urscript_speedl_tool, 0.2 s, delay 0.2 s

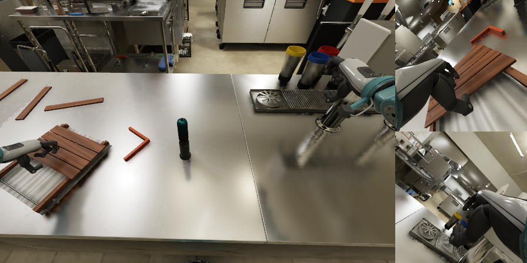R 379 276 439, 0 77 64, 0 -64 77, 30, tips 16 16 107, 16 78 108, 6 44 74. L -554 538 339, 9 99 12, -40 15 -90, 30, tips 16 -16 107, 16 -78 107, 6 -43 74. Base. Head 0 48. Camera 592, 0 74 67, 100 0 0

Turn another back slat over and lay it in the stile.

speedl(in_tool([0.000, 0.000, 0.000, 0.00, 0.00, 0.00]), a=5) # right
rq_move(175) # right
set_thumb([0.000, 0.000, 0.000]) # right
set_index([0.000, 0.000, 0.000]) # right
set_middle([0.000, 0.000, 0.000]) # right
speedl(in_tool([0.001, -0.006, -0.033, 0.00, 0.00, 0.00]), a=5) # left
rq_move(176) # left
set_thumb([0.000, 0.000, 0.000]) # left
set_index([0.000, 0.000, 0.000]) # left
set_middle([0.000, 0.000, 0.000]) # left
set_base([0.000, 0.000, 0.00])
set_head([0.00, 0.00])
